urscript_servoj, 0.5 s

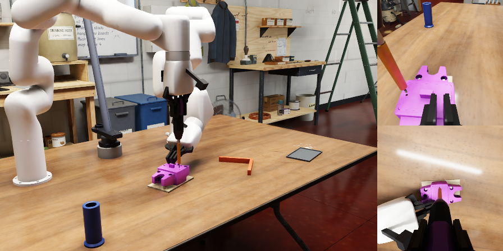R joints 39 9 5 101 -1 70 32, 435 28 258, 0 -1 -100, 21 -98 1, 32. L joints 14 5 11 157 127 51 -166, 372 49 77, 30 -84 -45, -94 -33 -1, 8. Camera 1303 -649 472, -75 62 -24, 64 77 -2
servoj([0.6762, 0.1535, 0.0952, 1.7667, -0.0192, 1.2302, 0.5626]) # right
rq_move(163) # right
servoj([0.2497, 0.0869, 0.1970, 2.7474, 2.2246, 0.8883, -2.8928]) # left
rq_move(232) # left

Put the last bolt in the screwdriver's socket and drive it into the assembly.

servoj([0.6794, 0.1660, 0.0966, 1.7580, -0.0273, 1.2325, 0.5697]) # right
rq_move(255) # right
servoj([0.2549, 0.1075, 0.1992, 2.7463, 2.2347, 0.8677, -2.9018]) # left
rq_move(229) # left
